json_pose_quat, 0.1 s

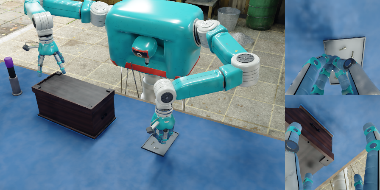R 388 -332 175, 0 0 -100, -100 7 0, 126, tips 0 -73 123, 73 0 123, 0 72 123, -70 0 125. L 489 248 60, 0 0 -100, 59 -81 0, 0, tips 0 5 124, 7 0 124, 0 -5 124, -6 0 124. Base. Camera 1286 547 837, -75 -36 -56, -43 90 0
{"right": {"position": [0.388, -0.332, 0.175], "rotation": [0.001, 0.683, -0.730, -0.001], "gripper": 0.126, "thumb": [0.000, -0.073, 0.123], "index": [0.073, 0.000, 0.123], "middle": [0.000, 0.072, 0.123], "ring": [-0.070, 0.000, 0.125]}, "left": {"position": [0.489, 0.248, 0.060], "rotation": [0.000, -0.951, -0.308, -0.001], "gripper": 0.000, "thumb": [0.000, 0.005, 0.124], "index": [0.007, 0.000, 0.124], "middle": [0.000, -0.005, 0.124], "ring": [-0.006, 0.000, 0.124]}, "base": [0.000, 0.000, 0.000]}

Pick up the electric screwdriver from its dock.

{"right": {"position": [0.388, -0.334, 0.176], "rotation": [0.001, 0.680, -0.733, -0.002], "gripper": 0.122, "thumb": [0.000, -0.065, 0.123], "index": [0.065, 0.000, 0.123], "middle": [0.000, 0.064, 0.123], "ring": [-0.065, 0.000, 0.123]}, "left": {"thumb": [0.000, -0.012, 0.113], "index": [-0.017, 0.000, 0.107], "middle": [0.000, 0.018, 0.107], "ring": [0.017, 0.000, 0.107]}}
